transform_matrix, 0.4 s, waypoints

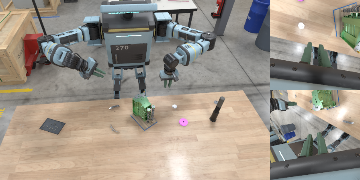R 444 -177 409, -22 69 -69, 37 -60 -71, 13. L 411 233 246, -1 1 -100, 4 -100 -1, 17. Base. Camera 1338 -60 1191, -69 6 -72, 9 100 0
right matrix: 0.905 0.365 -0.217 0.444 0.407 -0.600 0.689 -0.177 0.122 -0.712 -0.691 0.409; gripper: 0.013
left matrix: 0.999 0.041 -0.010 0.411 0.041 -0.999 0.010 0.233 -0.009 -0.011 -1.000 0.246; gripper: 0.017
base: 0.000 0.000 0.000

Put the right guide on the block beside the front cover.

right matrix: 0.904 0.368 -0.215 0.444 0.408 -0.597 0.691 -0.177 0.126 -0.713 -0.690 0.409
left matrix: 0.999 0.049 -0.007 0.411 0.049 -0.999 0.008 0.232 -0.007 -0.009 -1.000 0.245
base: 0.000 0.049 0.000
